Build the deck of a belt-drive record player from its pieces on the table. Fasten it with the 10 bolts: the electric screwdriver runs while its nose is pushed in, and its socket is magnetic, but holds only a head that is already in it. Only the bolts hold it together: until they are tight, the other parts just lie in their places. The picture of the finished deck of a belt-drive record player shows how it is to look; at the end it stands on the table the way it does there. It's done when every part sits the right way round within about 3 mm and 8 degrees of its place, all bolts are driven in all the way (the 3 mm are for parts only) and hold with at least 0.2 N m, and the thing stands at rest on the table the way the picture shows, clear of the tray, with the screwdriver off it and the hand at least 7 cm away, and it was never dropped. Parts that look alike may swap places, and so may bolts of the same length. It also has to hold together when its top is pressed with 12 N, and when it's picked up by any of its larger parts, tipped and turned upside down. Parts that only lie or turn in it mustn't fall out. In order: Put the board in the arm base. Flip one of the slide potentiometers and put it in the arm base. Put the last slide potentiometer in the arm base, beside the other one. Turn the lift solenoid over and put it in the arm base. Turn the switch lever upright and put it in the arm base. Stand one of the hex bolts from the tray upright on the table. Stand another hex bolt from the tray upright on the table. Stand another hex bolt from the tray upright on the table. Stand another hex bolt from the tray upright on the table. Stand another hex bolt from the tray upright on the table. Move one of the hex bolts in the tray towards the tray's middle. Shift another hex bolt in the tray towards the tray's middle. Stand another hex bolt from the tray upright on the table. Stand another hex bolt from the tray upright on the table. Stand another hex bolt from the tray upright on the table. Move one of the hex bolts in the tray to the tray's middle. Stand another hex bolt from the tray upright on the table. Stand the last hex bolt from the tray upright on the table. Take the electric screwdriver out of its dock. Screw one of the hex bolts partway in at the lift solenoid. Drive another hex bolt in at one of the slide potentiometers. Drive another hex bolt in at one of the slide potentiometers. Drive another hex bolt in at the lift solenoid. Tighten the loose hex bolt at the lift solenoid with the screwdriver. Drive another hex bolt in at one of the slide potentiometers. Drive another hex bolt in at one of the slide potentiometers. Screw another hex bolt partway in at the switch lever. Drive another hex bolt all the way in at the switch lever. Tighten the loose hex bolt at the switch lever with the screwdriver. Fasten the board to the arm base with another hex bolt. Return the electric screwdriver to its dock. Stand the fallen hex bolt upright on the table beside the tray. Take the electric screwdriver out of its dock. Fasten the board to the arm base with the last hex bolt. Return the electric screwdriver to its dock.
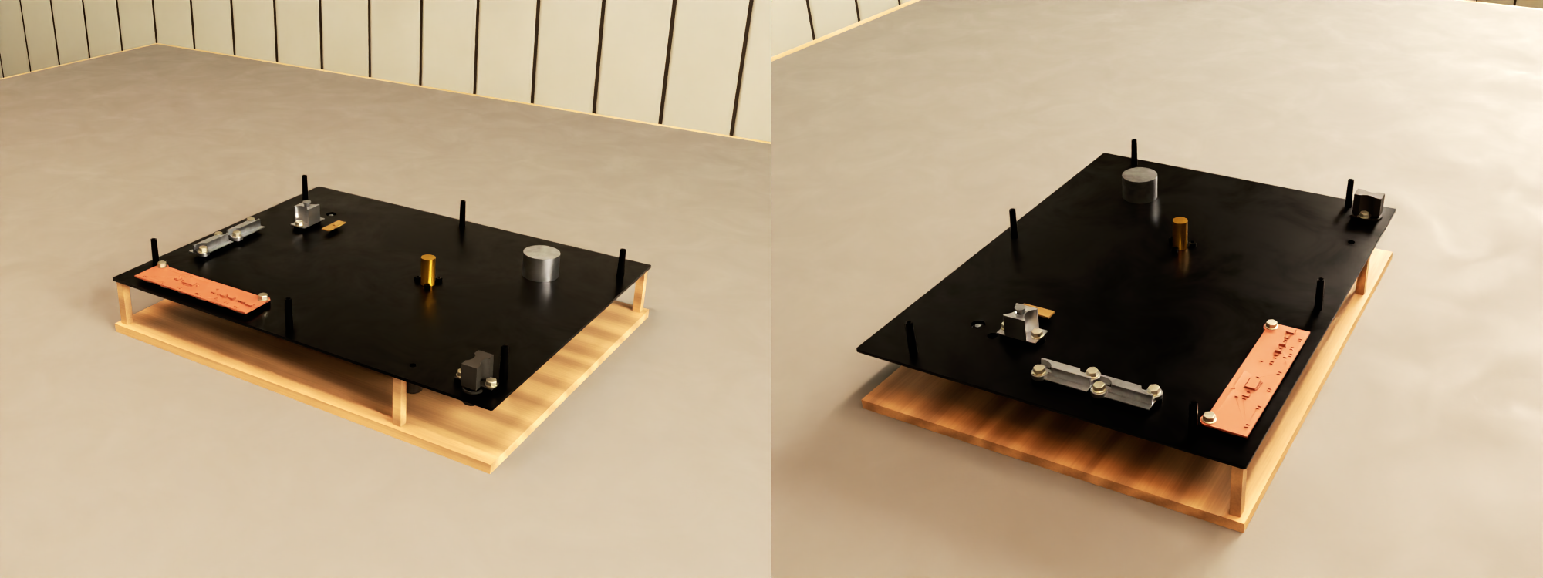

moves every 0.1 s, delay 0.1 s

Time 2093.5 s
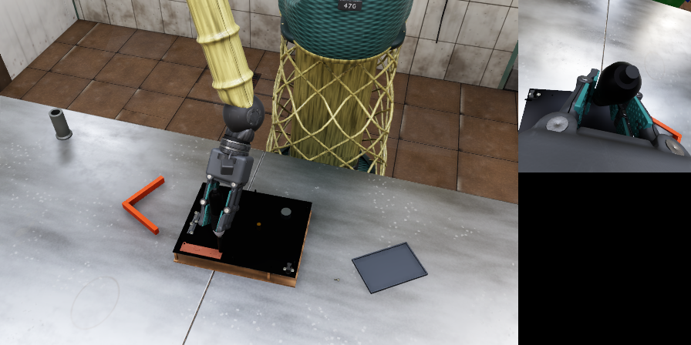C546 R480704414474576440409502542029e465552492

hold
hold
Re565485487
hold
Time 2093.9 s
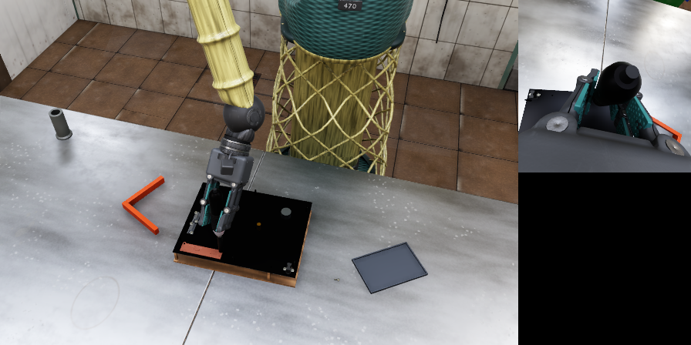C546 R480704414473576441410502543029e465552492

R502501499501501501500
R502502500
R499501501500501499500
R497499501499500497500
